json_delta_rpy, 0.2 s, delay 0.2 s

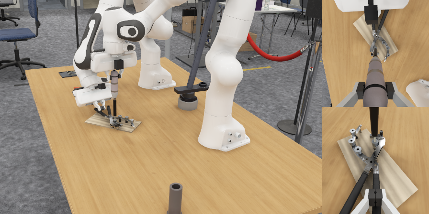R 445 -27 809, -17 72 -67, 97 23 -1, 1. L 417 91 1002, 0 0 -100, -98 -18 0, 33. Camera 856 1509 1522, -39 -83 -41, -91 41 4

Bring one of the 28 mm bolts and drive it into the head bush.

{"right": {"grip": 0.07}, "left": {"position": {"x": 0.1, "y": 0.0, "z": -2.4}, "grip": 0.00}}
